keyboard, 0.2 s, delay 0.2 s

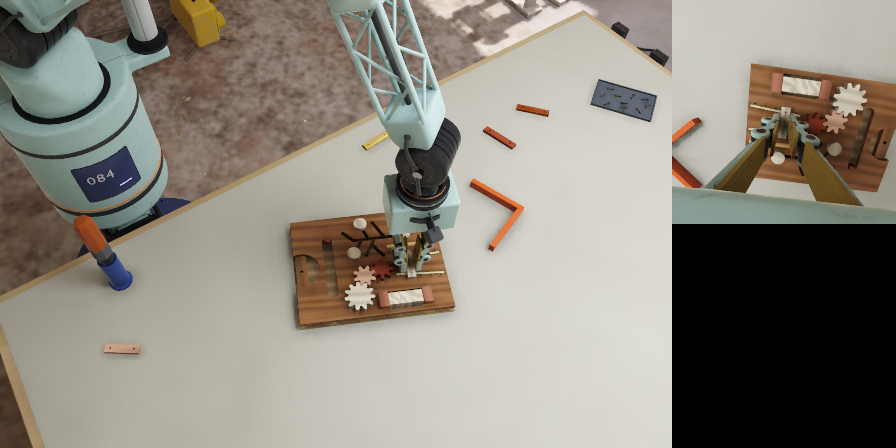R 137 1053 606, 1 100 0, -99 1 -12, 17. Base. Camera 1103, -1 83 55, 100 1 0

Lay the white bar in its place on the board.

> z19
